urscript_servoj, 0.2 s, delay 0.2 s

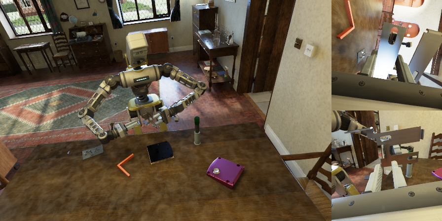R joints 46 51 -56 85 -21 77 -106, 421 -127 265, -22 97 7, 96 21 17, 22. L joints 50 47 -70 111 -51 18 -163, 434 -14 247, 24 -96 -12, -6 -14 99, 39. Torso joints 422. Base. Camera 1396 -130 987, -81 18 -57, 29 95 -11
servoj([0.8026, 0.8840, -0.9727, 1.4759, -0.3682, 1.3407, -1.8419]) # right
rq_move(204) # right
servoj([0.8775, 0.8155, -1.2147, 1.9384, -0.8928, 0.3119, -2.8468]) # left
rq_move(165) # left
set_torso([0.422])
set_base([0.000, 0.000, 0.0000])

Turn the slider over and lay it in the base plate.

servoj([0.8024, 0.8828, -0.9731, 1.4756, -0.3693, 1.3404, -1.8434]) # right
servoj([0.7543, 0.6623, -1.0655, 1.8320, -0.9999, 0.3908, -2.9178]) # left
rq_move(188) # left
set_torso([0.423])
